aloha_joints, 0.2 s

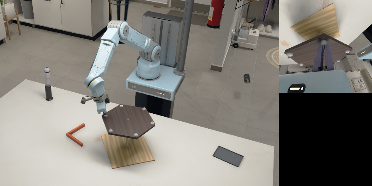R joints 17 49 15 81 -22 75 -144, 621 -45 227, -19 20 -96, -87 -48 7, 6. Torso joints 589. Base. Camera 1850 564 1266, -79 -27 -56, -36 93 6
[0.291, 0.848, 0.264, 1.417, -0.385, 1.301, -2.517, 0.08, 0.589, 0.000, 0.000, 0.000]

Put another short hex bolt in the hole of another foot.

[0.291, 0.847, 0.265, 1.421, -0.383, 1.296, -2.514, 0.00, 0.589, 0.000, 0.000, 0.000]
